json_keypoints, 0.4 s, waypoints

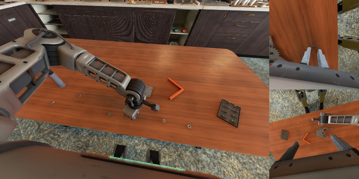R 337 -52 1239, -1 1 -100, 0 100 1, 110. L 299 34 803, 0 0 -100, -91 42 0, 23. Base. Head 8 52. Camera 114 10 1252, 61 9 -79, 14 -99 0
{"right": {"points": [338.2, -52.8, 1358.7, 336.7, -117.2, 1238.4, 336.9, 12.8, 1239.0]}, "left": {"points": [298.4, 33.9, 923.3, 279.0, 42.8, 803.3, 318.1, 24.6, 803.4]}, "base": [0.0, 0.0, 0.000], "head": [0.139, 0.910]}

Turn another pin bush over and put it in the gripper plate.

{"right": {"points": [337.3, -52.1, 1358.0, 336.7, -116.8, 1237.8, 337.3, 13.2, 1238.1]}, "left": {"points": [298.7, 34.1, 919.3, 279.2, 43.1, 799.3, 318.0, 24.3, 799.3]}, "base": [-0.1, 0.0, 0.000], "head": [0.138, 0.907]}
